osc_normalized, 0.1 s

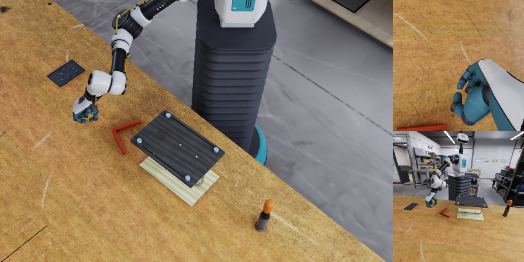R 366 -606 156, 6 21 -98, -1 -98 -21, 0, tips 18 36 106, 19 58 108, 6 43 75, -10 40 66, -21 39 60. Base. Camera 1509 -310 1703, -58 7 -81, 5 100 5

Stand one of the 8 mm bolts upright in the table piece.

[-0.119, -0.037, -0.065, 0.010, 0.036, -0.089, 1.00, 0.000, 0.000, 0.000, 0.000, 0.000, 0.000, 0.000, 0.000, 0.000, 0.000, 0.000, 0.000, 0.000, 0.000, 0.000, 0.000, 0.000, 0.000]
